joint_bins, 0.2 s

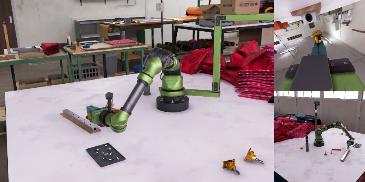R joints -8 67 -26 78 -88 109 -75, 387 -259 98, -51 -86 -1, 86 -51 6, 7. Camera 1451 399 540, -89 -36 -29, -37 93 -4

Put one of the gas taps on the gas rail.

129 135 129 126 128 128 125 0
